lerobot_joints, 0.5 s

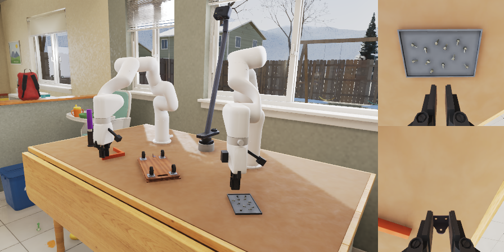R joints 3 24 11 111 -6 44 -88, 587 -208 78, 1 1 -100, 97 26 1, 22. L joints 34 14 -54 131 17 42 101, 485 481 91, 0 0 -100, 73 68 0, 12. Camera 1305 929 500, -76 -62 -21, -64 77 2
{"right_j1.pos": 2.9, "right_j2.pos": 24.4, "right_j3.pos": 10.8, "right_j4.pos": 111.4, "right_j5.pos": -5.7, "right_j6.pos": 44.2, "right_j7.pos": -88.3, "right_grip.pos": 25, "left_j1.pos": 33.8, "left_j2.pos": 14.4, "left_j3.pos": -53.8, "left_j4.pos": 131.0, "left_j5.pos": 17.3, "left_j6.pos": 41.7, "left_j7.pos": 100.7, "left_grip.pos": 13}

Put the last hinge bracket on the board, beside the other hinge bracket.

{"right_j1.pos": 9.7, "right_j2.pos": 12.3, "right_j3.pos": 7.6, "right_j4.pos": 122.0, "right_j5.pos": -2.4, "right_j6.pos": 45.5, "right_j7.pos": -50.4, "right_grip.pos": 18, "left_j1.pos": 33.9, "left_j2.pos": 14.3, "left_j3.pos": -53.8, "left_j4.pos": 131.0, "left_j5.pos": 17.2, "left_j6.pos": 41.7, "left_j7.pos": 100.7, "left_grip.pos": 13}
